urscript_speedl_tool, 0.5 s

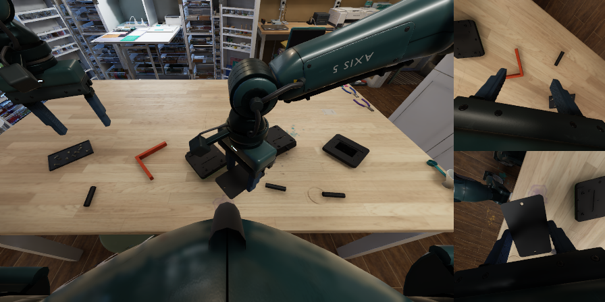R 32 313 205, -1 100 0, -61 0 79, 61. L -320 225 282, 0 100 0, -94 0 -34, 77. Base. Head 0 48. Camera 1266, 0 75 67, 100 0 0

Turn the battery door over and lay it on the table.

speedl(in_tool([0.000, 0.000, 0.000, 0.00, 0.00, 0.00]), a=5) # right
rq_move(136) # right
speedl(in_tool([0.000, 0.000, 0.000, 0.00, 0.00, 0.00]), a=5) # left
rq_move(76) # left
set_base([0.015, -0.015, 0.000])
set_head([0.00, 0.00])
